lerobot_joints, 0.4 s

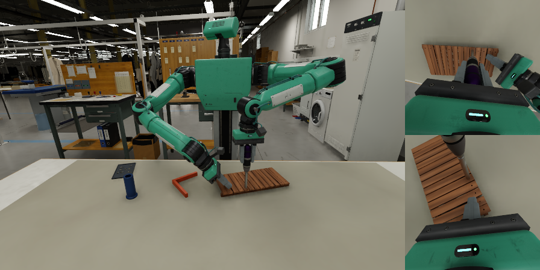R joints 68 20 -94 77 -73 43 -55, 605 70 37, -7 67 -74, 99 11 0, 0. L joints 95 33 -108 98 92 -74 80, 595 142 157, 0 0 -100, 28 -96 0, 29. Torso joints 647. Base. Camera 1316 118 515, -92 -20 -33, -19 98 -4
{"right_j1.pos": 67.9, "right_j2.pos": 19.9, "right_j3.pos": -94.5, "right_j4.pos": 76.7, "right_j5.pos": -72.9, "right_j6.pos": 43.2, "right_j7.pos": -55.4, "right_grip.pos": 0, "left_j1.pos": 94.8, "left_j2.pos": 32.9, "left_j3.pos": -108.4, "left_j4.pos": 97.6, "left_j5.pos": 91.7, "left_j6.pos": -73.5, "left_j7.pos": 80.0, "left_grip.pos": 27, "t1.pos": 646.8, "forward.pos": 0.0, "left.pos": 0.0, "turn_left.pos": 0.0}

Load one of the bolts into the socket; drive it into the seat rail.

{"right_j1.pos": 67.8, "right_j2.pos": 19.7, "right_j3.pos": -94.6, "right_j4.pos": 76.3, "right_j5.pos": -73.0, "right_j6.pos": 43.3, "right_j7.pos": -55.4, "right_grip.pos": 0, "left_j1.pos": 94.4, "left_j2.pos": 32.9, "left_j3.pos": -108.6, "left_j4.pos": 97.5, "left_j5.pos": 91.4, "left_j6.pos": -73.2, "left_j7.pos": 79.9, "left_grip.pos": 0, "t1.pos": 646.2, "forward.pos": 0.0, "left.pos": 0.1, "turn_left.pos": 0.0}
